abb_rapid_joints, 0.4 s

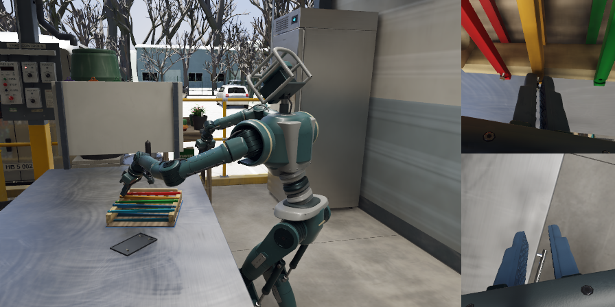R joints 103 21 -118 71 -91 62 65, 637 -156 917, 36 -10 -93, -22 -97 1, 24. L joints 60 43 -59 69 -133 64 -136, 655 376 842, 52 15 -84, -33 94 -4, 6. Torso joints 361. Base. Camera -654 1276 1387, 59 -78 -22, -80 -60 1
T_ROB_R: MoveAbsJ [103.0,20.7,-118.3,70.8,-91.1,62.4,65.0], vmax, fine, tool0;
T_ROB_R: g_MoveTo 24.1;
T_ROB_L: MoveAbsJ [59.5,43.4,-58.9,69.1,-133.5,64.4,-135.6], vmax, fine, tool0;
T_ROB_L: g_MoveTo 6.1;
Set_torso [360.8];
Set_base [0.0,0.0,0.0];

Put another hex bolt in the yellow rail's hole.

T_ROB_L: MoveAbsJ [59.4,43.1,-59.1,68.4,-133.5,63.9,-135.8], vmax, fine, tool0;
T_ROB_L: g_MoveTo 3.9;
Set_base [0.1,0.1,0.0];
